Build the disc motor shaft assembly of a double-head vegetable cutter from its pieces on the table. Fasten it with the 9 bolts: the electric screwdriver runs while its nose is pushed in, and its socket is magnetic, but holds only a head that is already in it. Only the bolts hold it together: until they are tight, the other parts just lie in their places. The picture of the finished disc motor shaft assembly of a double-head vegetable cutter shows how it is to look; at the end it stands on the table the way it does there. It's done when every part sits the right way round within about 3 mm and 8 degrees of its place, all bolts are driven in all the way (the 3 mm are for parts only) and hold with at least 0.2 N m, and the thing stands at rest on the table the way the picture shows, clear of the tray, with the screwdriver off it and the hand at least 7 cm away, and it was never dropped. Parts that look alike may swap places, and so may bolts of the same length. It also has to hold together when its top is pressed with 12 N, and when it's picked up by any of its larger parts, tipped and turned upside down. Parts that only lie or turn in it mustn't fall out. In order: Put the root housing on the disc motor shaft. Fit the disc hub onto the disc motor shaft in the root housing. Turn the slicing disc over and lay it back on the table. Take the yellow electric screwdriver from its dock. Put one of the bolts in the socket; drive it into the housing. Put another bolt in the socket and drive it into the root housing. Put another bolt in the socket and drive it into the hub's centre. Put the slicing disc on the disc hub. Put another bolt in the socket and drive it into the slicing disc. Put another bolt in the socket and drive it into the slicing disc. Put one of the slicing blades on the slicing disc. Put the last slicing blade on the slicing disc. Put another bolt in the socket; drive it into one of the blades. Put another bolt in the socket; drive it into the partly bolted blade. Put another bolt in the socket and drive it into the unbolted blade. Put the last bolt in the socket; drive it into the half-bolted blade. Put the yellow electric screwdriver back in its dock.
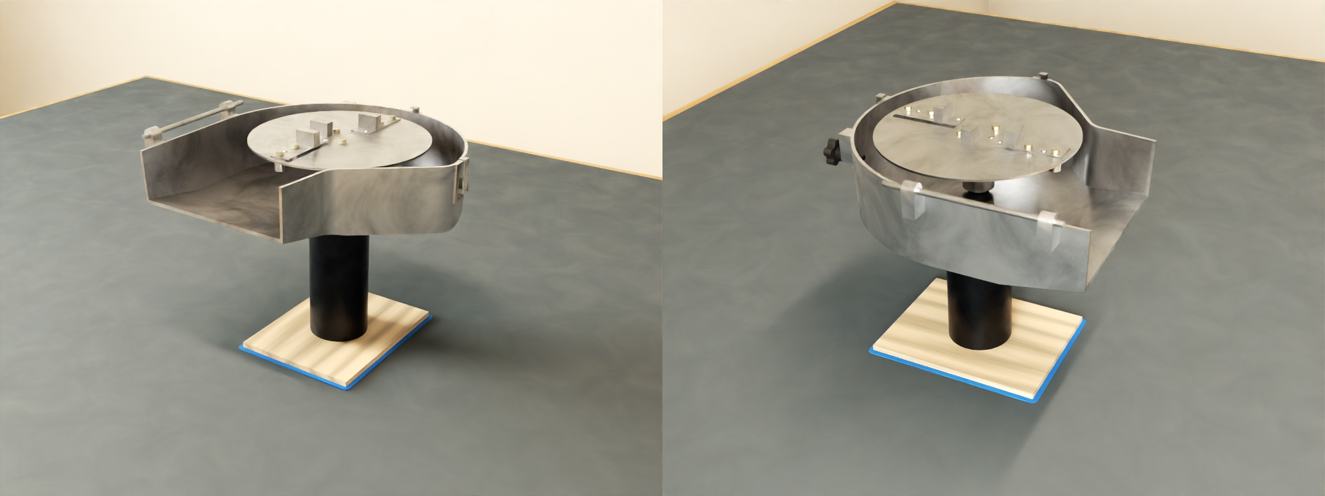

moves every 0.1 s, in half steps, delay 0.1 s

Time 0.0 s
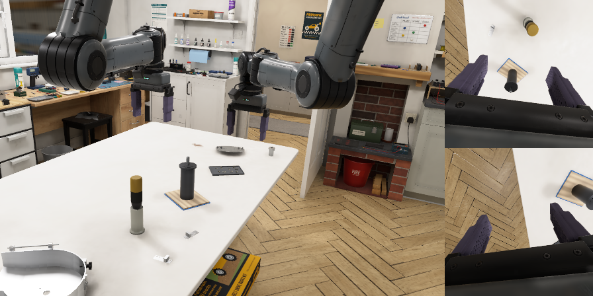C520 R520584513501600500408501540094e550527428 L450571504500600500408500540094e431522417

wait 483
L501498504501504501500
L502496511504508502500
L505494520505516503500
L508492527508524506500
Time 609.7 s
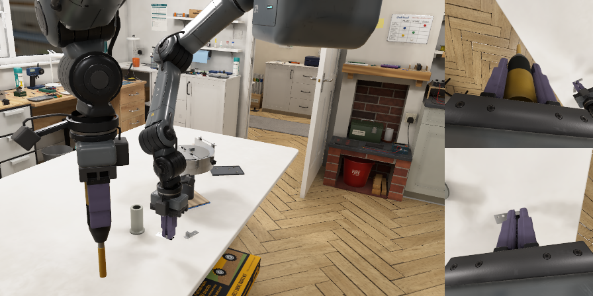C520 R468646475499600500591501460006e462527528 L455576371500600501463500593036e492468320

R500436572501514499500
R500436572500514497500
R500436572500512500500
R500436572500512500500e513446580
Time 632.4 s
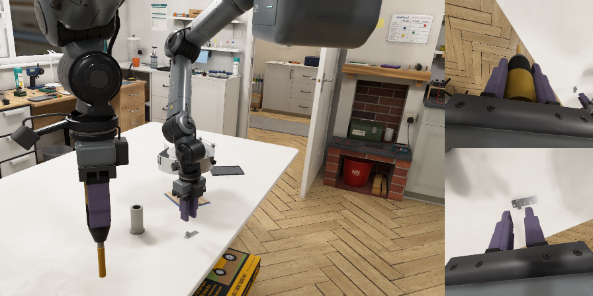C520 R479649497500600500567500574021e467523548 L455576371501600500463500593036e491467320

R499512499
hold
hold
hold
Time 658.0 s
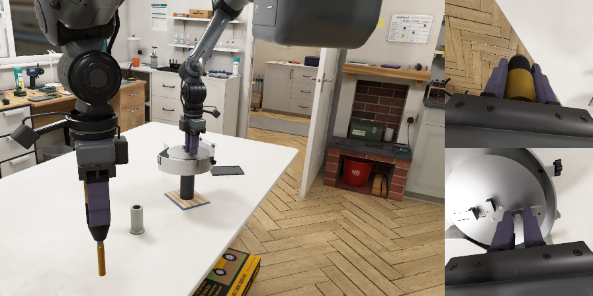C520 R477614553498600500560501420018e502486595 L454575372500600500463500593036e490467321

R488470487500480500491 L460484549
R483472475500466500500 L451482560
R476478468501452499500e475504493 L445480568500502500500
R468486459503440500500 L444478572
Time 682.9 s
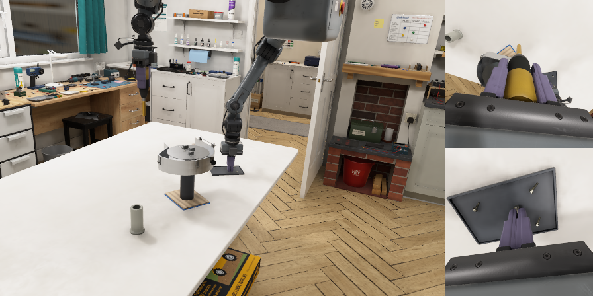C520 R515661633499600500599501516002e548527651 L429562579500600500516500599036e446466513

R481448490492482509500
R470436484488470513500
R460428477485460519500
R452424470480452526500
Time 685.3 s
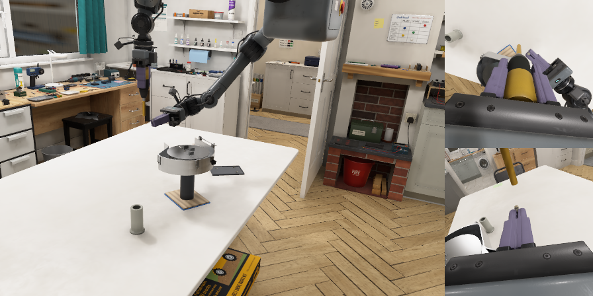C520 R433597584439515422422505562001e530525641 L429562579500600500516500599036e446466513

R472502474502500509500
R481502482
R491502492
hold
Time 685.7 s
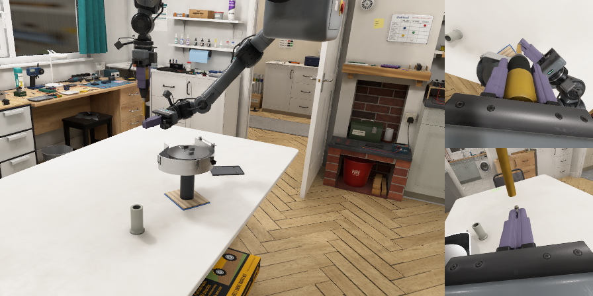C520 R428597579439512422421500562001e526530630 L429562579500600500516500599036e446466513

hold
R499500501
hold
R499500499
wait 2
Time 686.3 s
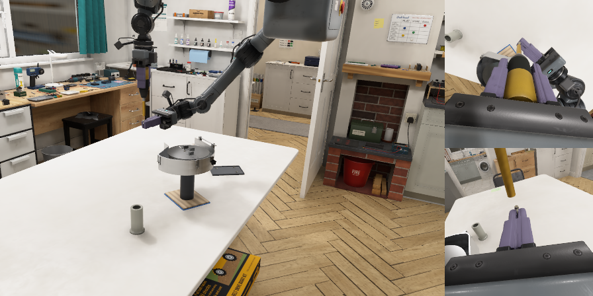C520 R427597579438512422422500562001e525530629 L429562579500600500516500599036e446466513

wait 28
L499504501
L499512501
L499516501
L496514501
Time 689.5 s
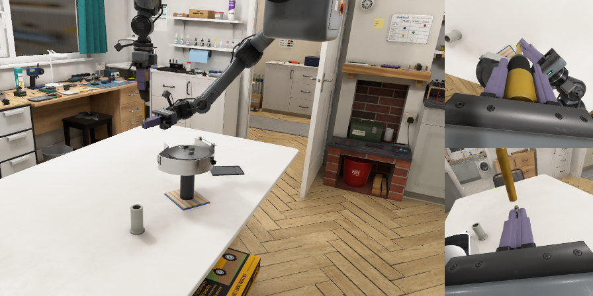C520 R427597579438512422422500562001e525530629 L429564579500600500516500599036e446467513

L499510501
L500506500
L500506500
L500508500
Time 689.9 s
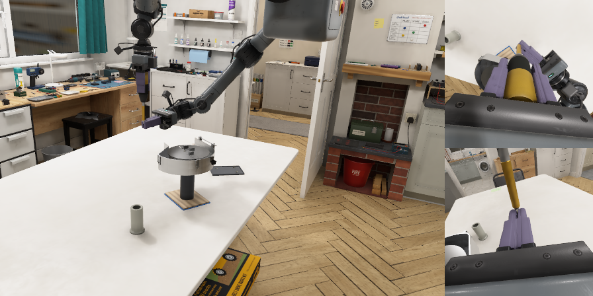C520 R427597579438512422422500562001e525530629 L428567579500600500516500599036e446468514

R500496500499500501500 L500510500
L500512500
hold
hold
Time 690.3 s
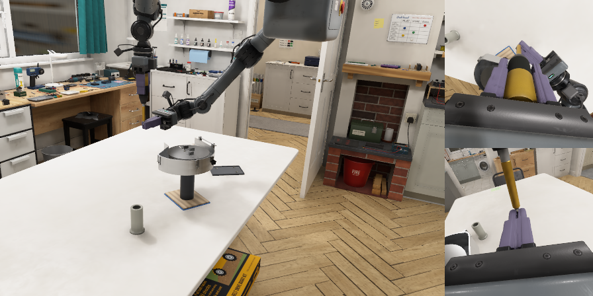C520 R428598579438513422422500562001e526530629 L428568579501600500516500599036e446469514

hold
hold
L500500500
L500496500
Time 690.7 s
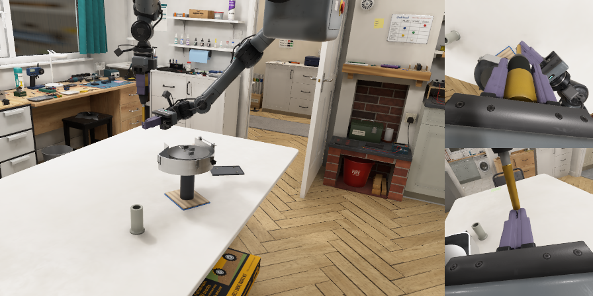C520 R428597579438513422422500562001e526530629 L428568579500600500516500599036e446469514

hold
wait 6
R500500500500500500514
R500500500500500500513
hold
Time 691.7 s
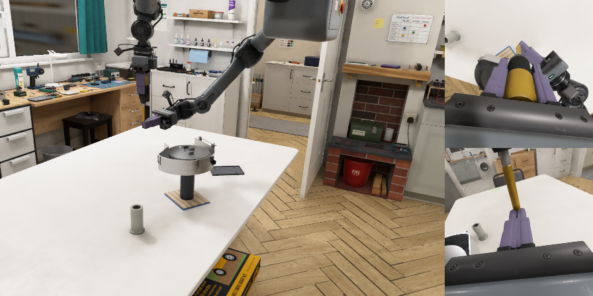C520 R428597579438512422422500562000e526530629 L428567579500600500516500599036e446469514

hold
hold
hold
hold
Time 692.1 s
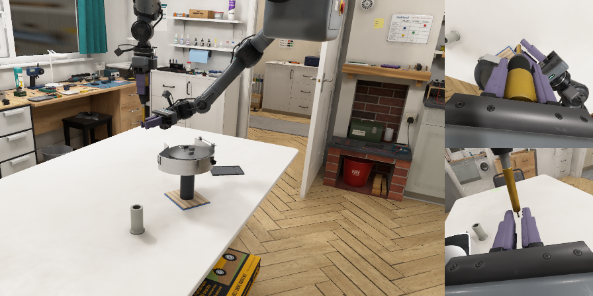C520 R428597579438512422422500562013e526530629 L428568579500600500516500599036e446469514

hold
hold
hold
hold
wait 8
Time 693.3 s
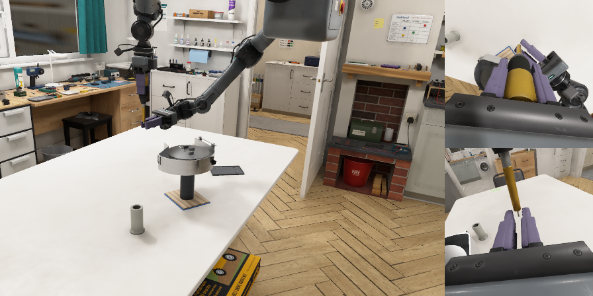C520 R428597579438512422422500562013e526530629 L428568579500600500516500599036e446469514

hold
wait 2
R501500504
R507498510
R515496519499500499500 L500494500
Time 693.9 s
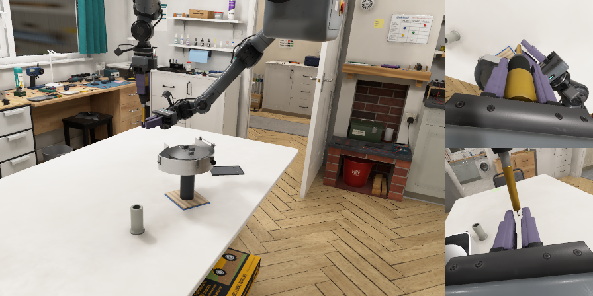C520 R428597579438512422422500562013e526530630 L428568579500600500516500599036e446469514

R521496527500500494500 L501486499
R528498534499502484500 L510482493
R533500540499506472500 L521482487
R539506540500510457500 L540490475
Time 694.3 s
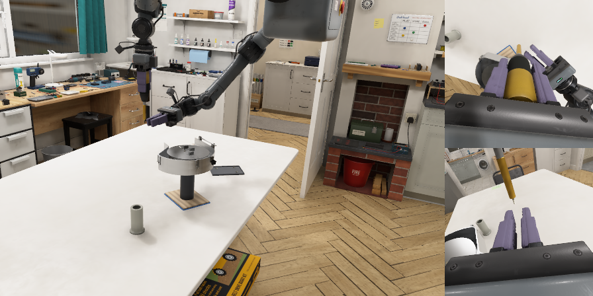C520 R433597586438517423423508563013e529527638 L430565578500600500516500599036e446468513

R539508538500512443500 L556500466
R540508536499518436500 L569510457
R542508538499524433500 L576516450
R543510536501528432500 L581520449e489508464
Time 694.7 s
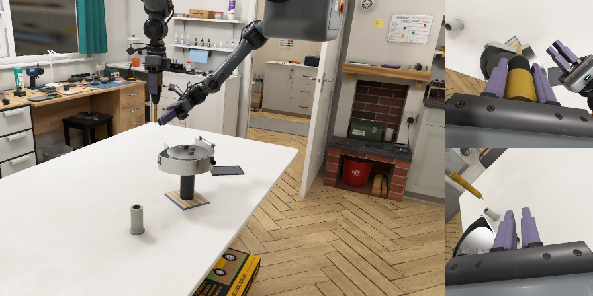C520 R442599595442543431442538572013e533513654 L443566570500600500516500599036e442467504

R539508538504530435500e501442531 L581522452
R538508539506534438500 L579524453e494516476
R546512537508540440500 L584524449
R542504538510544442500 L576520453
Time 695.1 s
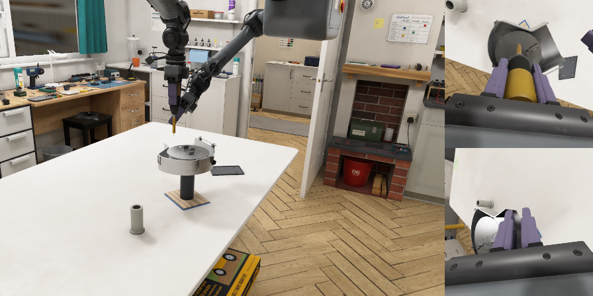C520 R451601603455571446486555583013e535501661 L462571559500600501516499599036e440471497

R543508542512546444500 L568528456
R543506542514550447500 L553528466
R542504541518552451500 L538528477
R542504538519554456500 L521522487e501512504
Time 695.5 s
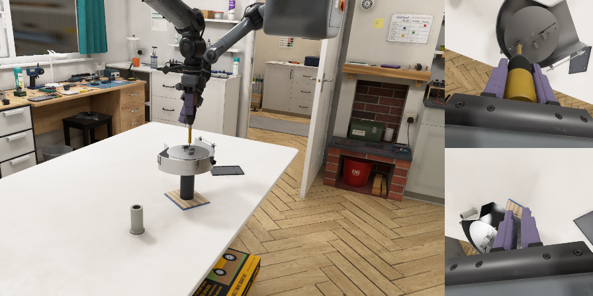C520 R462603613472591468539541582013e535494663 L476578550500600501516499599036e440476494

R542502538523554460500 L507516493
R538502536523550466500 L501508499
R530500530520546471500
R524502521518536478500
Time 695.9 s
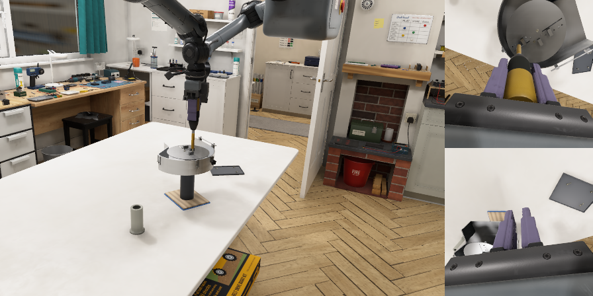C520 R471603622491599491576513563013e530492661 L477581549500600500516500599036e440479495

R515502514512522487500e474498486
R508502506506512492500
R503500503
hold
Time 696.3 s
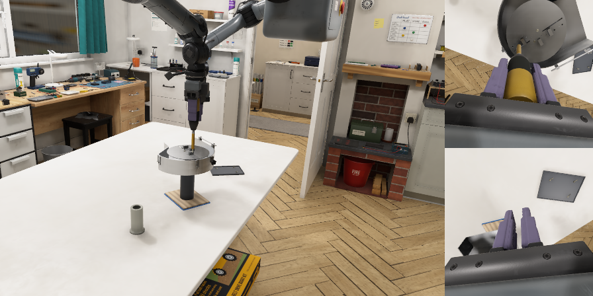C520 R475603625499600500586501551013e526492659 L478581549500600500516500599036e440479495

hold
hold
hold
hold
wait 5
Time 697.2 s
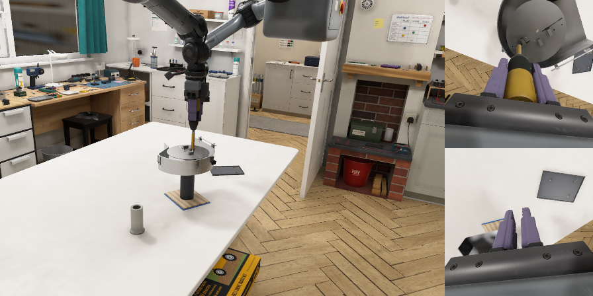C520 R475603625499600500586501551013e525492658 L477581549500600500516500599036e440479495

hold
hold
hold
hold
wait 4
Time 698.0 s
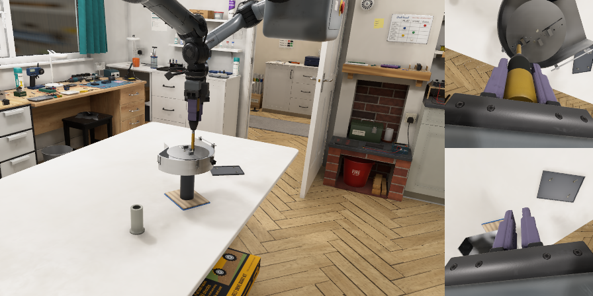C520 R475603625499600500586501551013e525492658 L477581549500600500516500599036e440479495

hold
hold
hold
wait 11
L499502501
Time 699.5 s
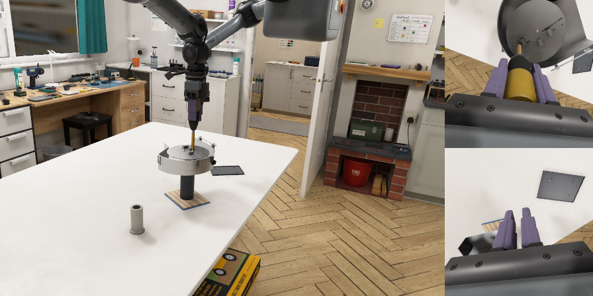C520 R475603625499600500586501551013e525492658 L477581549500600500516500599036e440479495

L497508500
L499512499
L499512499
L499508499
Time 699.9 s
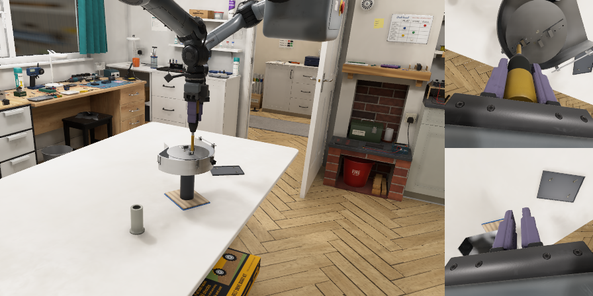C520 R475603625499600500586501551013e525492658 L477583549500600500516500599036e440480495

L500504500
L500502500
L500502503
L499500501
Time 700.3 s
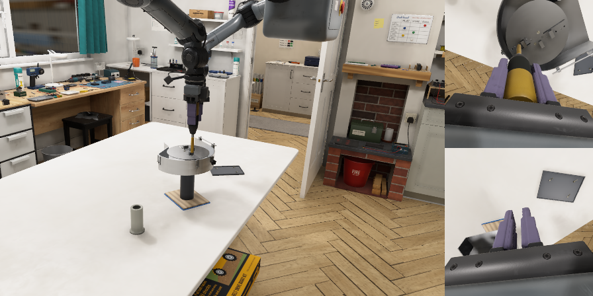C520 R475603625499600500586501551013e525492658 L477585549500600500516500599036e441481495

hold
L499498499
hold
L501498499
hold
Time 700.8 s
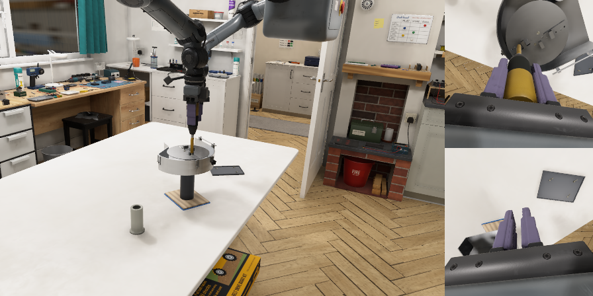C520 R475603625499600500586501551013e525492658 L477585549500600500516500599036e441482495

L501498501
hold
L499500501
hold
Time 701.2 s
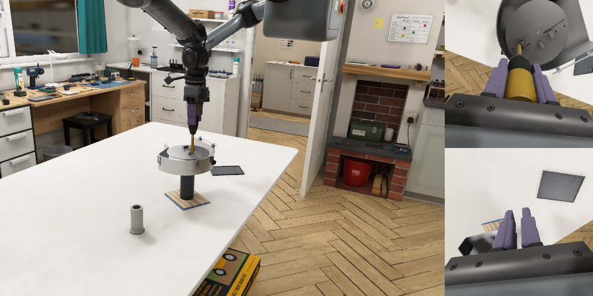C520 R475603625499600500586501551013e525492658 L477585549500600500516500599036e441482495

L497498500
L499498499
hold
L501498499
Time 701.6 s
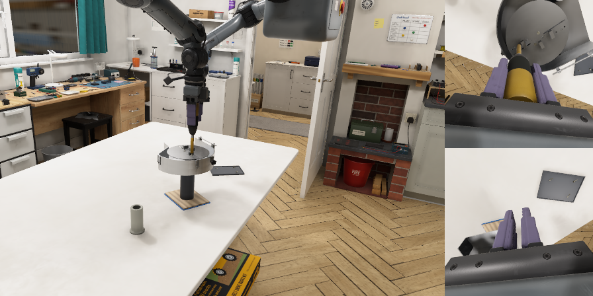C520 R475603625499600500586501551013e525492658 L477585549501600500516500599036e441482495

L503498500
hold
L500498503
hold
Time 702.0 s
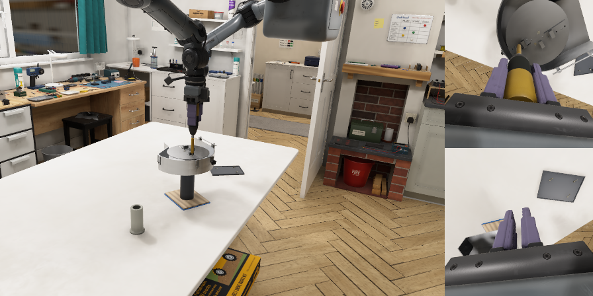C520 R475603625499600500586501551013e525492658 L477585549500600500516500599036e441482495

L499498501
L499500499
hold
hold
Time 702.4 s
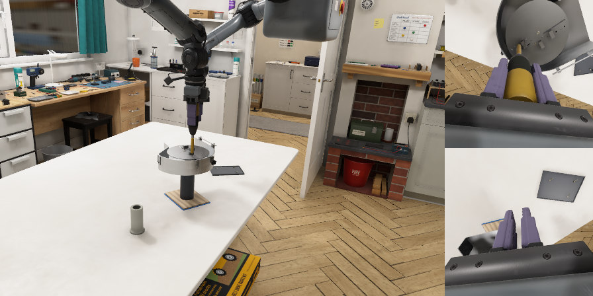C520 R475603625499600500586501551013e525492658 L477585549500600500516500599036e441482495

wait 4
L499502501
L499506501
L500508500
L500510500
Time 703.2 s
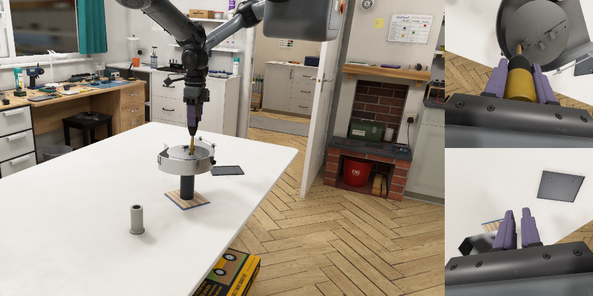C520 R475603625499600500586501551013e525492658 L477586549500600500516500599036e441483495

L500510500
L500510500
L500510500
hold
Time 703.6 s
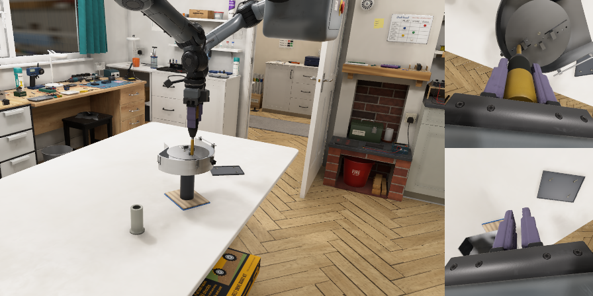C520 R474603625499600500586501551013e525492658 L477588549501600500516500599036e441484495

hold
hold
hold
hold
